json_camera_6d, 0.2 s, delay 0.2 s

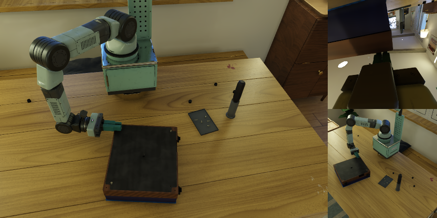R -193 74 1105, 100 7 1, 4 -73 68, 6. Camera 973, 5 -68 -73
{"arm": {"position": [-0.193, 0.074, 1.105], "rotation": [-0.060, 0.675, 0.735, 0.044, -0.734, 0.678], "gripper": 0.006}}

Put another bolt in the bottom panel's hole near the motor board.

{"arm": {"position": [-0.192, 0.076, 1.106], "rotation": [-0.060, 0.675, 0.735, 0.044, -0.734, 0.678], "gripper": 0.000}}
